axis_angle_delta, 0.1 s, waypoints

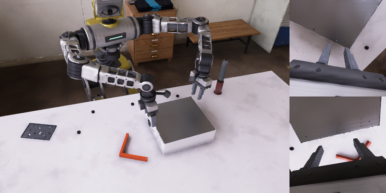R 518 -23 890, 2 8 -100, 98 -18 1, 84. L 489 273 886, 0 -9 -100, -100 -7 1, 36. Base. Camera 1214 -439 1710, -66 37 -65, 48 87 0

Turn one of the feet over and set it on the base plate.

right position: 0.0 0.0 0.0; rotation: 0.64 0.77 -0.04 0.5
left position: -6.8 0.0 -0.3; rotation: 0.14 0.11 0.98 12.0
base: -0.1 0.0 0.0
